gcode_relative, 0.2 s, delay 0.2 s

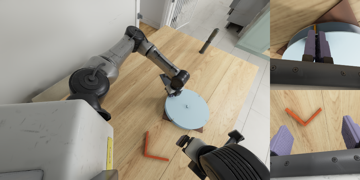R 363 39 274, 14 11 -98, 64 -77 0, 94. L 433 370 62, 1 0 -100, 97 23 0, 5. Base. Camera 166 67 682, 4 50 -87, 100 -8 0

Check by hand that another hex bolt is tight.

T2 G91 G1 X-0.5 Y0.0 Z-4.0 A0.1 B-0.1 C-0.8 S0.0
